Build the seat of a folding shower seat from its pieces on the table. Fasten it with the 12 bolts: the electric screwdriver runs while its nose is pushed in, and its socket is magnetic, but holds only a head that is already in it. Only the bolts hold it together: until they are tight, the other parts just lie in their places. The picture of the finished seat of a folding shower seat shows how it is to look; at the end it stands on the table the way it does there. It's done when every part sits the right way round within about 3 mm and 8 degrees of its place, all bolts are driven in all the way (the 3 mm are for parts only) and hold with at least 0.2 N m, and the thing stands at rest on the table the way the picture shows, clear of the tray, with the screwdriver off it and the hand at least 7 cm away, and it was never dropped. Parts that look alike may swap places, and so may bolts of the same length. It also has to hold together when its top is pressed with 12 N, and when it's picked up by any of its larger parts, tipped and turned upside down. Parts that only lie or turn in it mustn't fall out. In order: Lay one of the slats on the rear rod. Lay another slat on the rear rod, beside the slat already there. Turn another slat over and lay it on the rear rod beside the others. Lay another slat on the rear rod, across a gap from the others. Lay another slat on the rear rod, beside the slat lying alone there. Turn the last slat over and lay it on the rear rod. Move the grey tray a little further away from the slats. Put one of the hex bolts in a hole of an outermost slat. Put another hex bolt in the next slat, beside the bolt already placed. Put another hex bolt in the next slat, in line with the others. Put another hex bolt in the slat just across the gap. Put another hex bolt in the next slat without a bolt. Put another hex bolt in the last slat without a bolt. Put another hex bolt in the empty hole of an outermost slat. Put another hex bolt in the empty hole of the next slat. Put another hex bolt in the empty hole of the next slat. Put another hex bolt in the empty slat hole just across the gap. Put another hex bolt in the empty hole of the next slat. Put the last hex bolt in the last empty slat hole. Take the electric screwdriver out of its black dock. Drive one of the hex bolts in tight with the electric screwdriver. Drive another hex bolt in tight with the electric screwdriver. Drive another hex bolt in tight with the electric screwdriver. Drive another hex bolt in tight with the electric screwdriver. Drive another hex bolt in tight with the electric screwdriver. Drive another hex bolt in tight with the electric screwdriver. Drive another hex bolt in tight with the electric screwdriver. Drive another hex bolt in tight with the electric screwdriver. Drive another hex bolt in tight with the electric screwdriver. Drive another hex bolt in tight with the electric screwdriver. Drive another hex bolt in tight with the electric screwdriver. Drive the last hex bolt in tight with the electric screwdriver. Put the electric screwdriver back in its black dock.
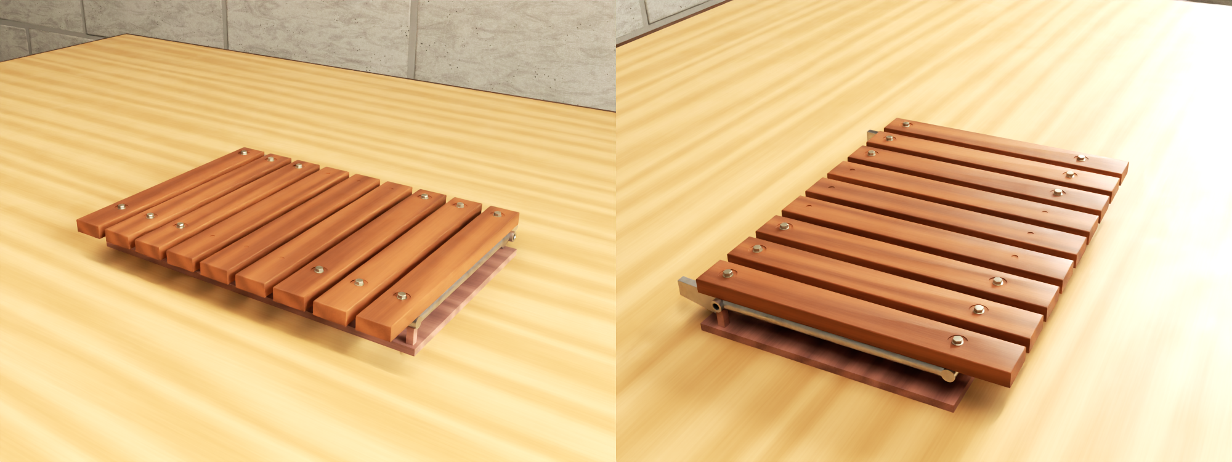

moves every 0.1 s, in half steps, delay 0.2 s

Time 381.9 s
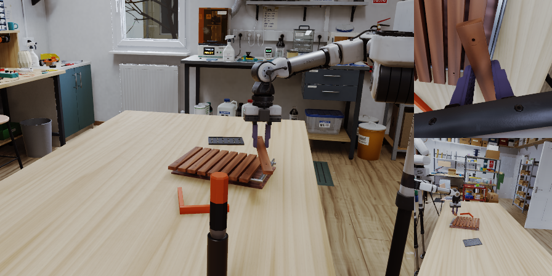C517 R542594541499599488600500496025e632517558

R531524525488532503500
R525526521490528503500
R517530515493520502500
R509530509496512502500
R505526504
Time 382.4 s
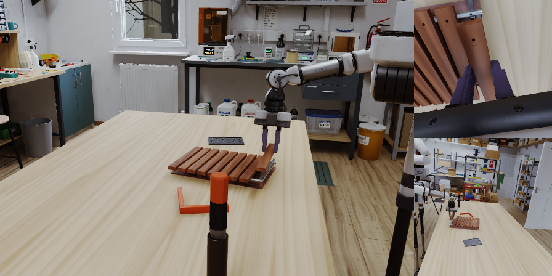C517 R550602548491597477594500466025e643524554

R503520502e503520500
R500514503
R500508500
hold
R500500500
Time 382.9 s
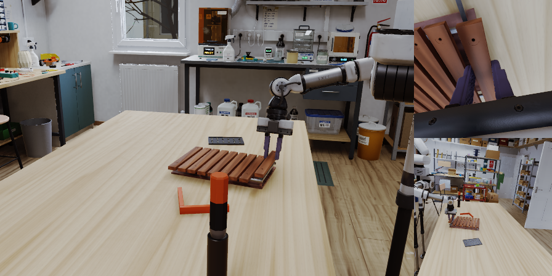C517 R551607549491597477593500464025e644528554

hold
hold
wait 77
R500502500497500500500
R500504500
R502506501
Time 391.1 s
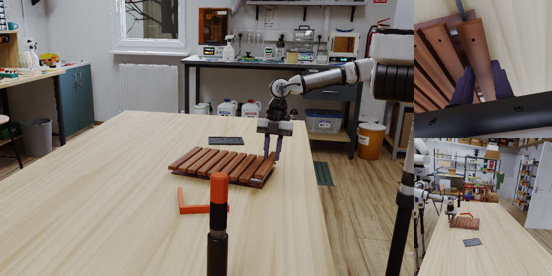C517 R551608549490597476593500464025e644528554

R502508501
R502510501
R500512500
R500510500
R498510499
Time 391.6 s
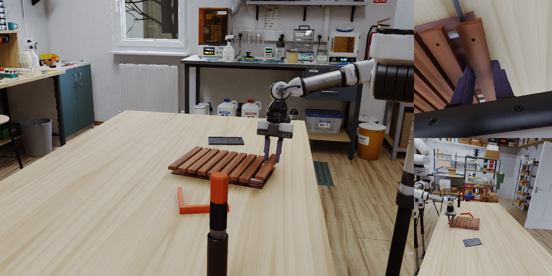C517 R551610549490597476593500464025e644529554

R498508499
R499506502
R499504502
hold
R500502497
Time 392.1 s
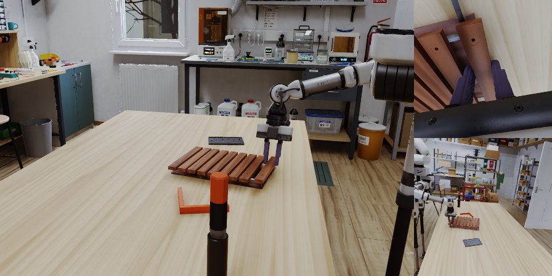C517 R551612549490597476593500464025e643530554

R501502498
hold
R500500500
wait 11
R500502500
R501502498
hold
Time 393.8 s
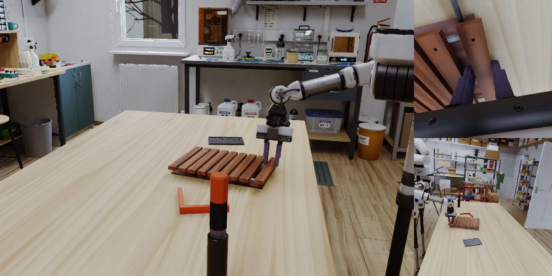C517 R551612549490597476593500464025e643530554

hold
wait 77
R500502500500500500515
R500502500500500500508
hold
hold
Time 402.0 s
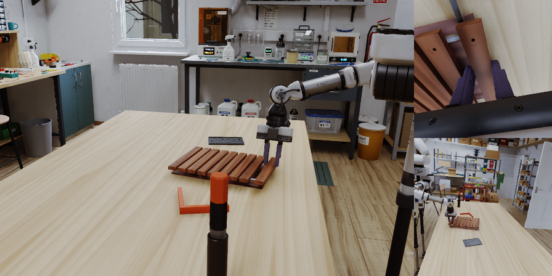C517 R551612549491597476593500464033e643530554

hold
hold
R500496500
R500492500
R500486500
R500478500500498500500
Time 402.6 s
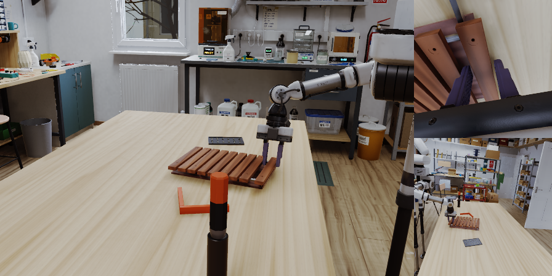C517 R551612549490597476593500464033e643530554

R501478498501490498500
R501486496503480500500
R500494493504472498540
R501498491506466499540
R501500491506464499540
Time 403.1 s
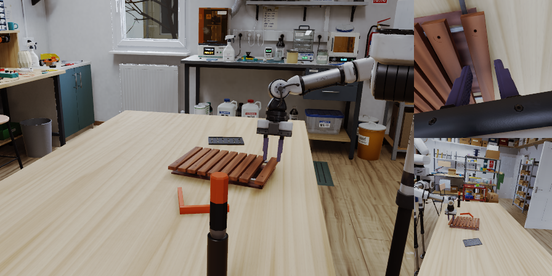C517 R551608548494597477597500476033e642527555

R501498491506462499540
R501498491506462499540
R503500490507464500532
R503502490507464500500
R503500490506464502500e493500502
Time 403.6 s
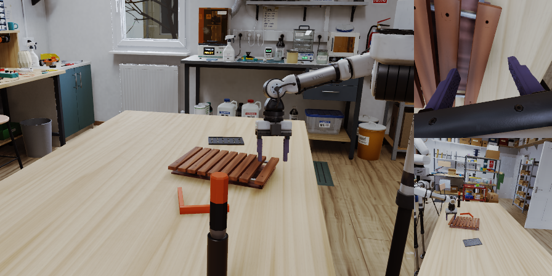C517 R552607545502598482599500511086e638524557

R503500492506464502500
R504502491506464502500
R503502490504462501500
R500500490505462504500
R500500490505464504500
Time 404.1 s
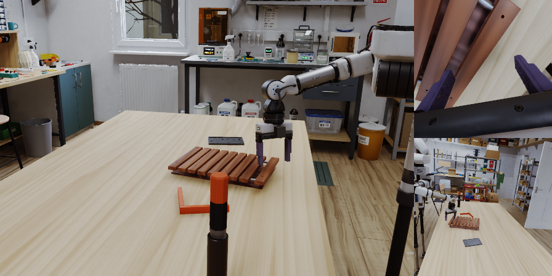C517 R552608542506599489588500548089e636523557

R503498490505464504500
R503498490505464504500
R501500491505464504500e504498498
R501500491504464505500
R503500490504464505500
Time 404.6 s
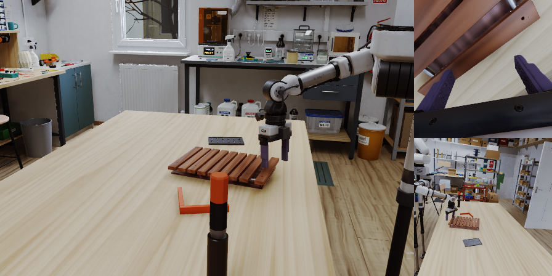C517 R553608540504600496567500575089e635521557

R504496491504464505500
R504500491502464504500
R503502492502470504500
R501508496502480504500
R501514496500488503500
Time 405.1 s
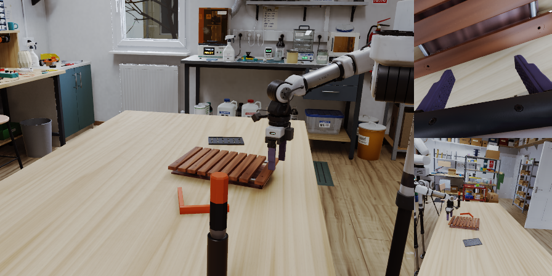C517 R554607537501600499542500591089e637520556

R499518494
R497516498
R498512499
R501508498
hold
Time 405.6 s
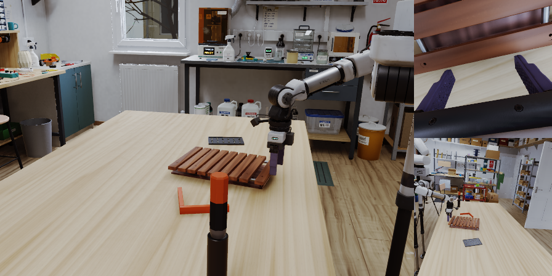C517 R553611536500600499537501593089e637522557

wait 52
R499500502
hold
R496500502
R493502502
R492502504
R491502506
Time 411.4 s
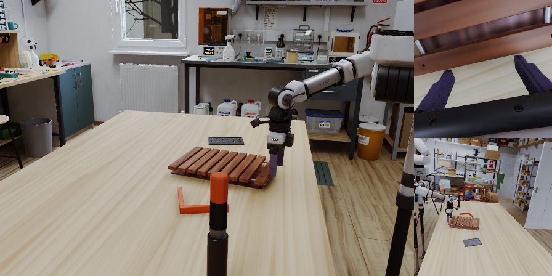C517 R553612537500600499538501593089e636522557

R491500506
R490500503
R493500502
R496500502
R497500500
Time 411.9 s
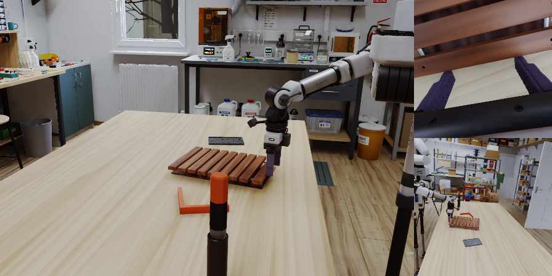C517 R551612538500600499537501593089e634523558

R497500500
hold
hold
hold
hold
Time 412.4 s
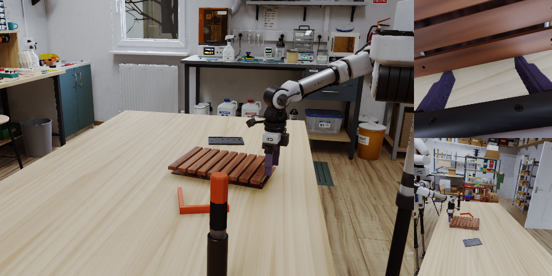C517 R550612538500600499538501593089e633523558

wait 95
R503496500
R504484498
R501470498
R489464502
R474466506
R452476507
R437486508
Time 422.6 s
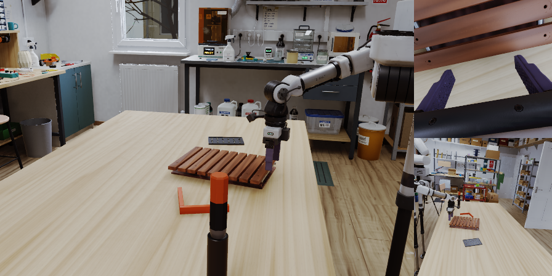C517 R548605538500600500538501593089e632519558

R444494509e446510513
R460498508
R479498505
hold
hold
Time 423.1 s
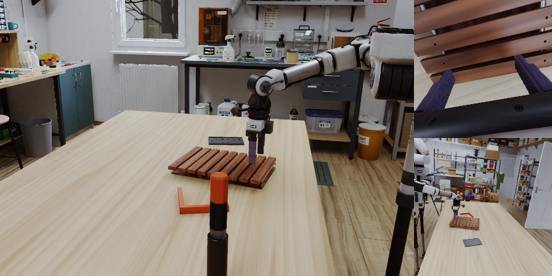C517 R536603540500600499537501593089e621520560

R500500500
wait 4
B500499500
B500496500
B500490500
B499484500
B499478500
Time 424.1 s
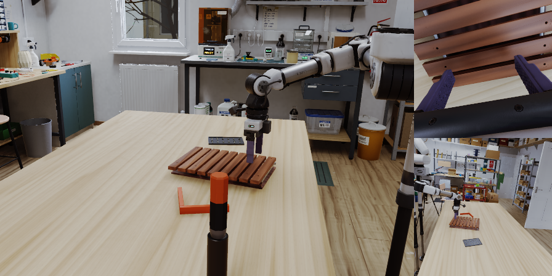C517 R536603542500600500537500593089e621520562

B499473501
B499469501
B499465501
B499462500
B499460500
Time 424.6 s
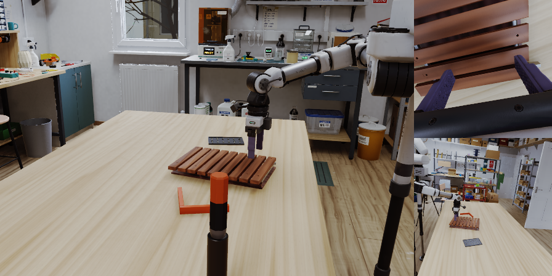C517 R539603557500600500537501593089e624520577

B499459501
B499458501
B499458501
B499459500
B499462501
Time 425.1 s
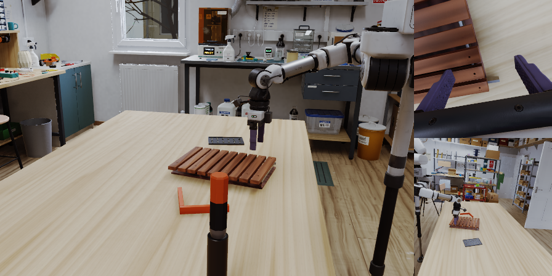C517 R542603576500600499537501593089e628520599

B499465501
B499468501
B499473500
B499478500
B499483500
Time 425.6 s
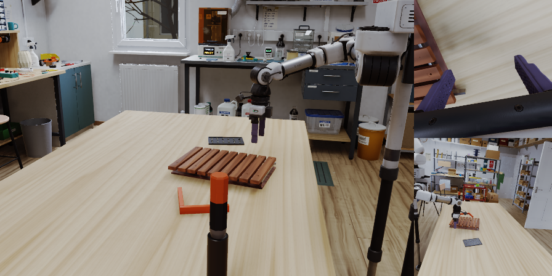C517 R545603595500600499537501593089e631520617

B500488500
hold
hold
hold
hold
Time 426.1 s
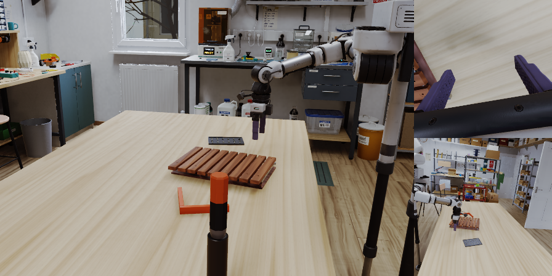C517 R546603602500600499537501593089e632520622

hold
hold
hold
hold
hold
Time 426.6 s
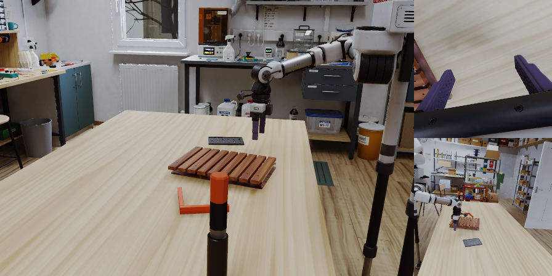C517 R546603601500600499537501593089e632520622

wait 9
R498500503500500500520
R490500510500496500500
R477500521500494500500
R460502538500488500500
R444500553500484500500
R434498560500482500500
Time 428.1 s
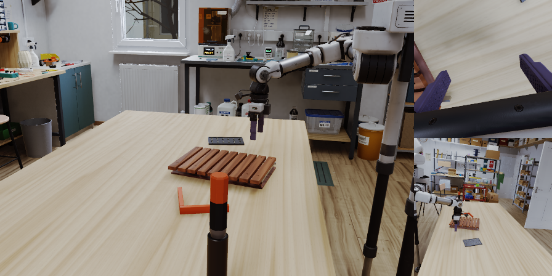C517 R542603606500600499532501595109e628521623

R428498564500480500500
R426500565500480500500
R424502563502480501500
R426504565502480501500
R430502562502480501500
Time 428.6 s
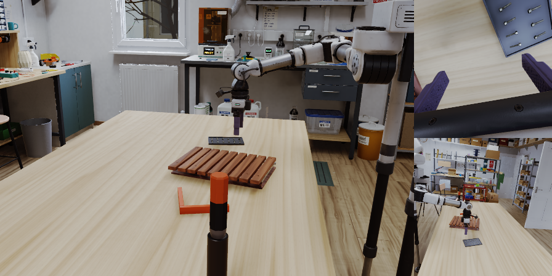C517 R524603622500600499516501599109e611524623

R435498562502482501500
R443496555502484501500
R460496538502488501500
R478496523502492501500
R492496511
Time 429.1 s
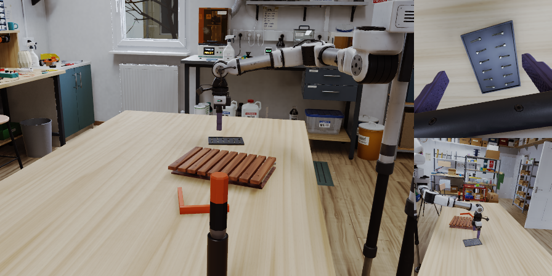C517 R507603637500600499500501600109e594527620

R498498503
hold
hold
hold
hold
hold
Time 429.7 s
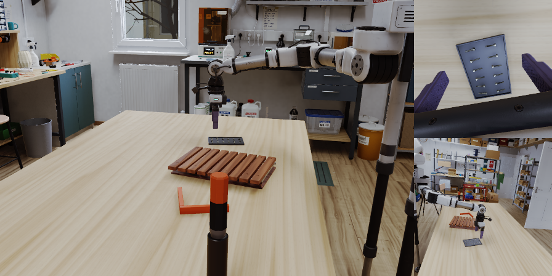C517 R505602639500600500497500600109e593527620

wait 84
R506506499
R513514499
R527528500
R543542502500502500500
R547550500
R541548498
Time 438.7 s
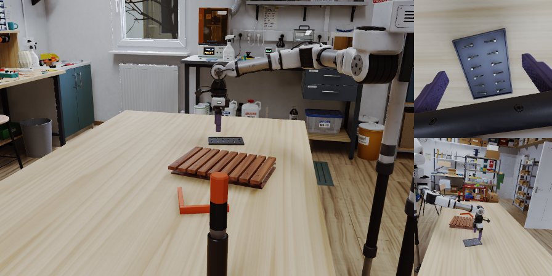C517 R511608639500600500498500600109e598529621

R527540497
R514532501
R504524501
R503520500
R501514498
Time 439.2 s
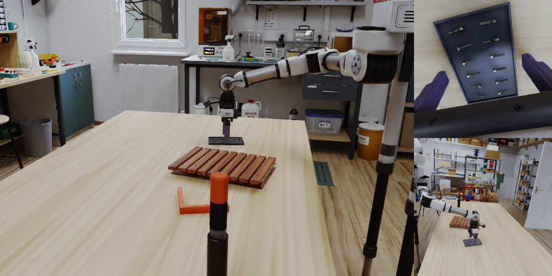C517 R517618639500600500498500600109e603534622

R498508499
R498504499
hold
hold
R500500500500500500460
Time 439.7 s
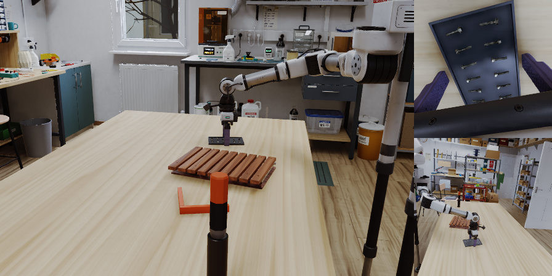C517 R517620639500600500498500600109e603535622

R500500500500500500460
R500500500500500500460
hold
R500500500500500500460
R500500497500500500490
R500500497500500500490
R500500497500500500490
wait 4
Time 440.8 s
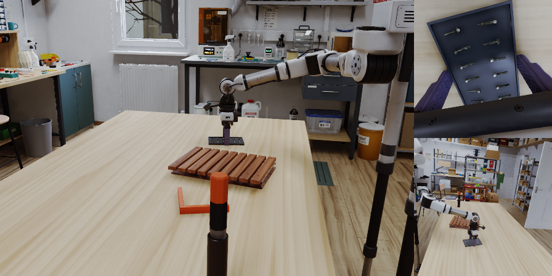C517 R517620639500600500498500600096e603535622

hold
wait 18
R500498500
R500494500
R500490500498502499500
R503486500
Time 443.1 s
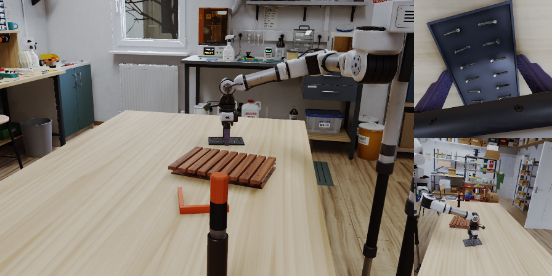C517 R517620639500600500498500600095e603535622

R504482501500504500500
R506480505502508501500
R510476507500512500500
R512480507500516500500
R515484506500522500500
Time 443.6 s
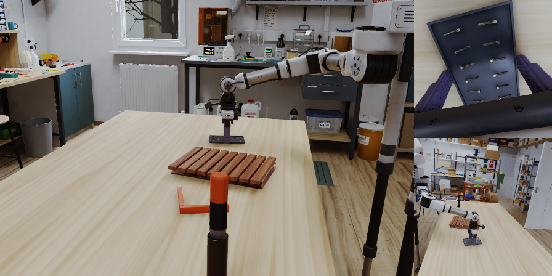C517 R519617639500600499504501600095e604533622

R520490507500526500500
R523492509500528500500e520504503
R523492509500530500500
R522492511500530500500
R522494511500530500500
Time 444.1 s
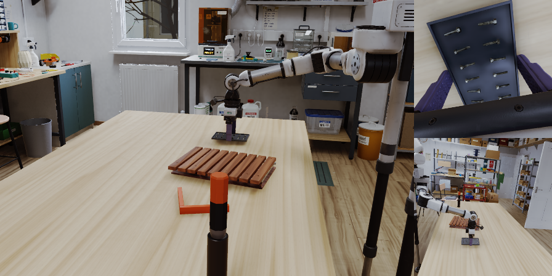C517 R525616642500600499531501595095e609533623

R523494512500530500500
R526496512500530500500
R525494511500530500500
R523494509500530500500
R523494509500530500500
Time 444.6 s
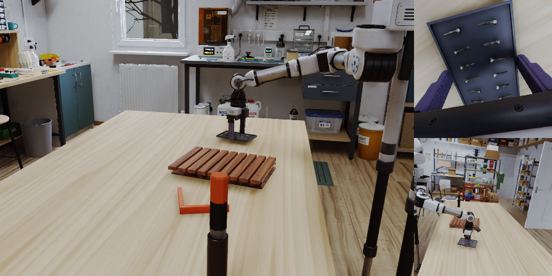C517 R530616644500600499555501584095e615532623

R524494508500532500500
R526492509500530500500
R523492509500528500500
R520496507500526500500
R515498506500522500500
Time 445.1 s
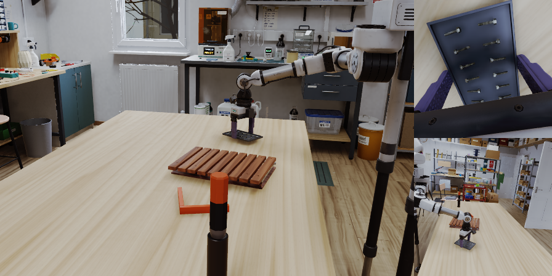C517 R537616647500600499576501565095e620532623

R512500504500518500500
R509502504500514500500
R506504502500508500500
R503502502500504500500
R502502501
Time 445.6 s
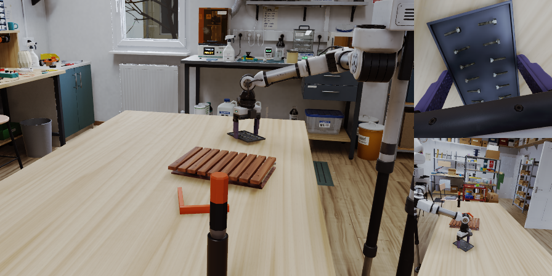C517 R539618648500600499585501552095e623532623

R502502501
R500502500
R500498500
R500498500
R501504498500500500514
